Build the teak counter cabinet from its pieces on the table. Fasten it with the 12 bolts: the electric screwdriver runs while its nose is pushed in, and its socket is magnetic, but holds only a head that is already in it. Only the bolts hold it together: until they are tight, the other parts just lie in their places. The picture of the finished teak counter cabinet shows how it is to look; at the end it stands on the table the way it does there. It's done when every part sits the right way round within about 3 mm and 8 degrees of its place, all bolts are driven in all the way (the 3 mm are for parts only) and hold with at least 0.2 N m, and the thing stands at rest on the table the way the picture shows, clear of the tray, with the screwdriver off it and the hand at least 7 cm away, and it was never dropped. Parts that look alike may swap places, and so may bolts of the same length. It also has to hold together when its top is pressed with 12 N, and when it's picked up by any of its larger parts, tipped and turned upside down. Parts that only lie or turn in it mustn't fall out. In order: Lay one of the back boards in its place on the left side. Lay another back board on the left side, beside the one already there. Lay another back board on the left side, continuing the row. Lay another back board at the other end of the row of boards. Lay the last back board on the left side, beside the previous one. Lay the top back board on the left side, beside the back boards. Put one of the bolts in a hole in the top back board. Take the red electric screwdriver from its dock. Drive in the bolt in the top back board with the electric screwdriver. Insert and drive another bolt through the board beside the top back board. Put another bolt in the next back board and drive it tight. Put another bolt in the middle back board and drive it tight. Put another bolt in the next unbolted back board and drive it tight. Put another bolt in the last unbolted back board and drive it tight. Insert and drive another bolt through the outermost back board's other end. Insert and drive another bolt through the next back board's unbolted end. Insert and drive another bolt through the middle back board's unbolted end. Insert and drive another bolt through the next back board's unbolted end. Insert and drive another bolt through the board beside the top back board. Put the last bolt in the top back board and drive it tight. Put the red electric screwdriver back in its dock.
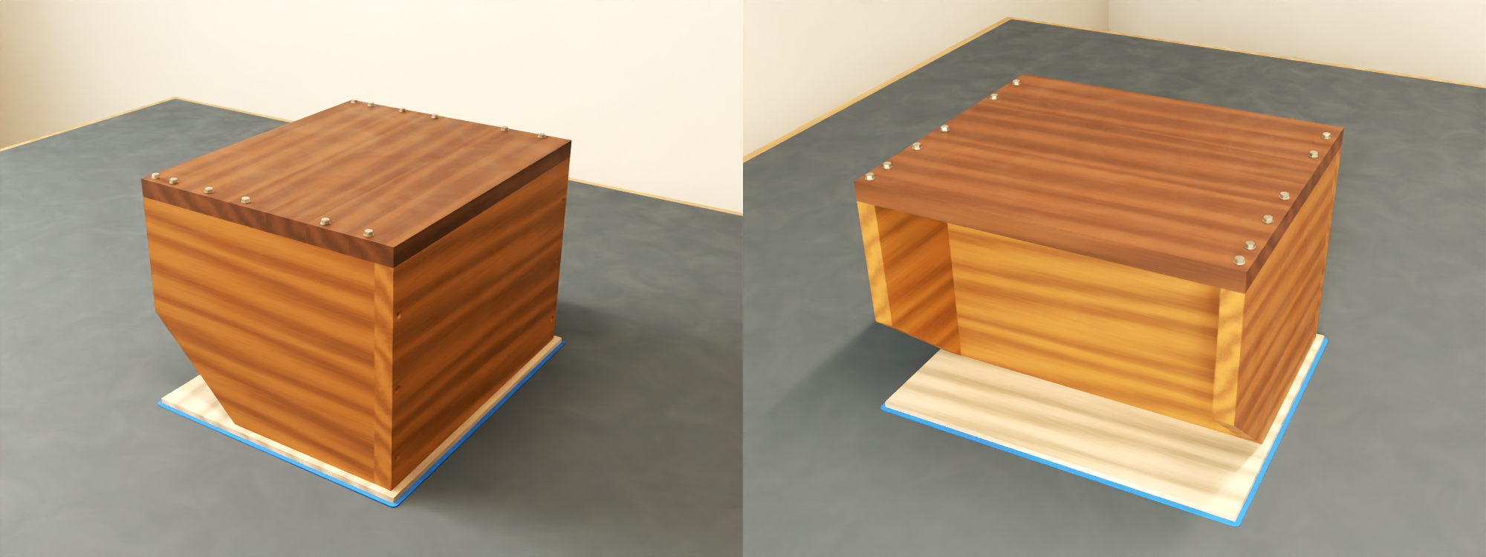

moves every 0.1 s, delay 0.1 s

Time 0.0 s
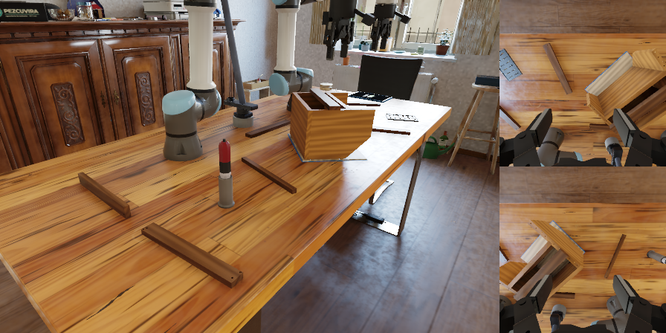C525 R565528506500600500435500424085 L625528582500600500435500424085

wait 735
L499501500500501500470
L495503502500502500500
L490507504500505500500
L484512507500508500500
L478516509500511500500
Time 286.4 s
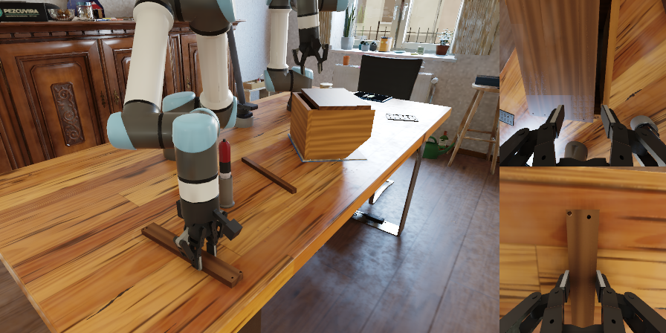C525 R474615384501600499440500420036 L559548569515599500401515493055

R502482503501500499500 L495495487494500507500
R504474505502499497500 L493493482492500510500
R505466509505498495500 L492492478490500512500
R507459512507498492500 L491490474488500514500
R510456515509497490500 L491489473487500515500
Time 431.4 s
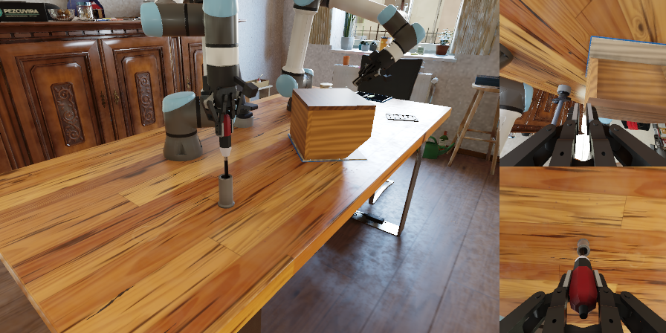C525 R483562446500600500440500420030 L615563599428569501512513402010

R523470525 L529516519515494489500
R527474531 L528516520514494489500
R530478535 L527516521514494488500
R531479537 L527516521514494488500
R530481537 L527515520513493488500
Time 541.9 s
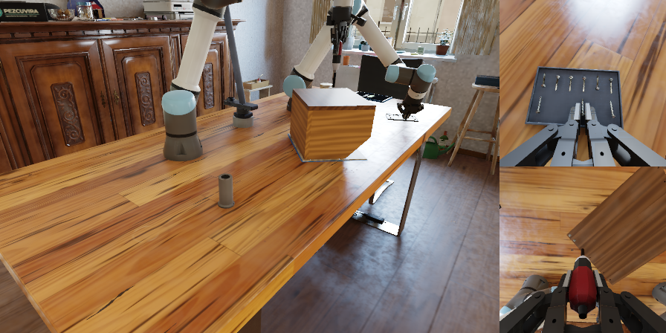C525 R588531591500600500440500420030 L700615648511584553598500481006

R500504500
R500504500500501500500
hold
R500504500
R500505500
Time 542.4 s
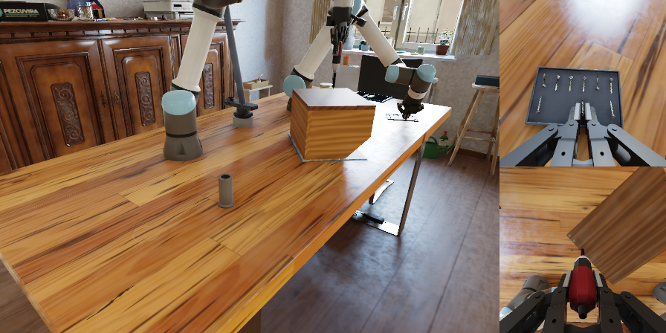C525 R588531591500600500440500420030 L700615648511584553598500481006

hold
hold
hold
hold
hold
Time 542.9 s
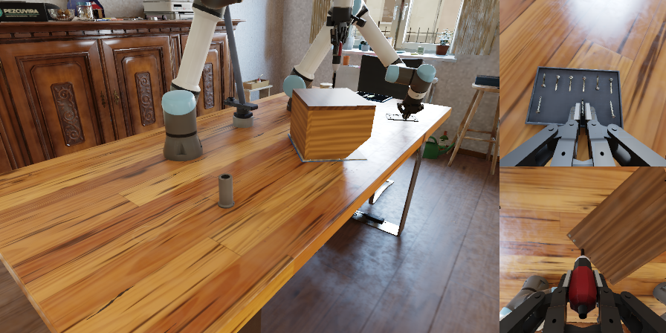C525 R588531591500600500440500420030 L700615648511584554598500481006

R500505500
hold
hold
hold
hold
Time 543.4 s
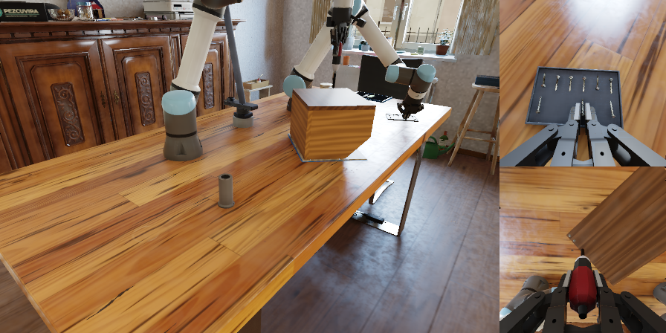C525 R588532591500600500440500420030 L700615648511584553598500481006

R500504500500501501500
hold
R499505500
R499505500500500500500
hold
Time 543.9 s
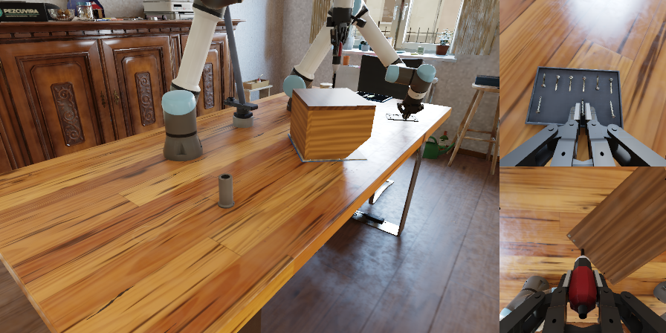C525 R588532591500600500439500421030 L700615648511584553598500481006

hold
hold
R500504500
hold
R500505500
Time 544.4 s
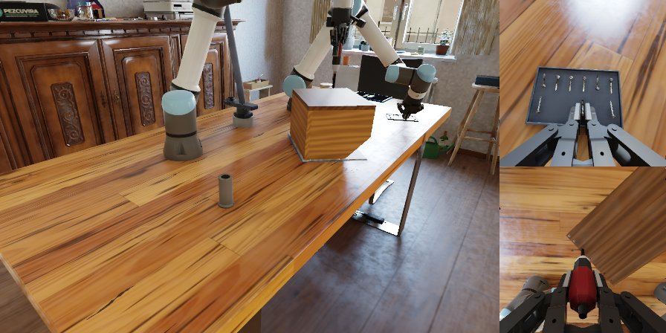C525 R588532591500600500439500421030 L700615648511584553598500481006

hold
hold
hold
hold
hold
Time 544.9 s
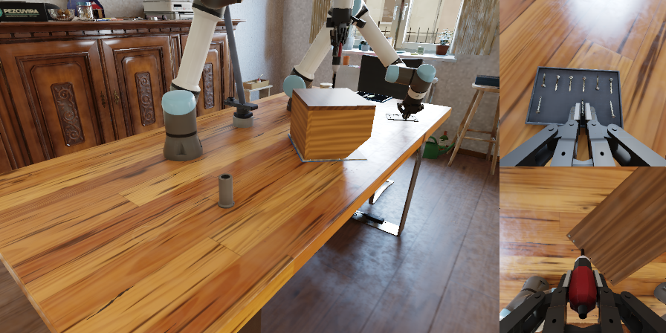C525 R588532591500600500439500421030 L700615648511584554598500481006

R500504500500501501500
hold
R500505500
hold
hold
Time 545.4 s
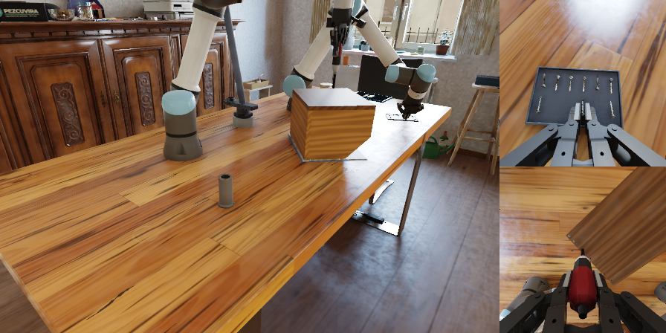C525 R588533591500600500438500421030 L700615648511584554598500481006

hold
hold
R499505500
hold
hold
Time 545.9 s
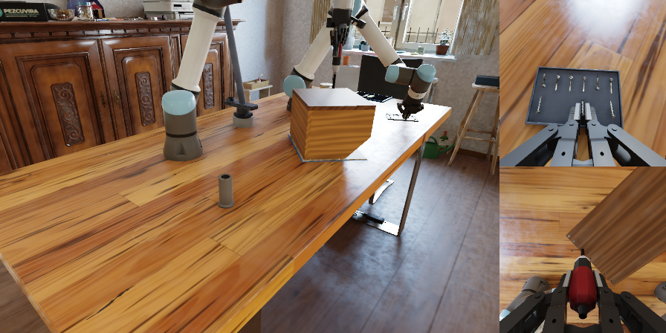C525 R588533591500600500438500421030 L700615648511584554598500481006

R500499500500500500500
hold
hold
hold
hold
